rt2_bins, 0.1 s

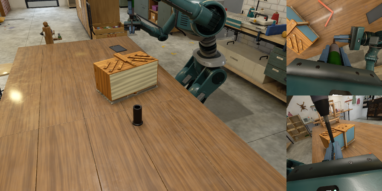R 430 -71 999, 9 99 -13, 100 -10 0, 6. L 430 -61 1124, 0 0 -100, -34 -94 0, 31. Base. Camera 506 1301 1373, -9 -84 -53, -99 11 0

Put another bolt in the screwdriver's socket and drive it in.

0 128 128 126 128 128 128 232 128 128 131 128 128 128 252 128 128 128
